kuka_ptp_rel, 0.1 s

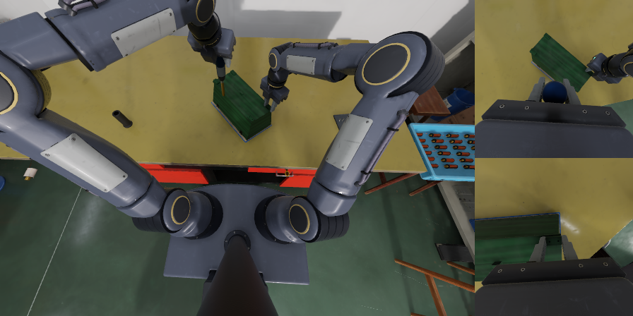R joints -8 42 9 84 -29 63 -99, 526 -116 909, 0 0 -100, -77 -64 0, 31. L joints 0 19 38 89 -41 64 29, 509 78 1125, 46 -12 -88, -26 -97 0, 36. Torso joints 480. Base. Camera 31 3 1470, 39 2 -92, 5 -100 0

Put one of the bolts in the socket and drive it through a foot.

R: GRIP(45.8)
L: GRIP(0.2)
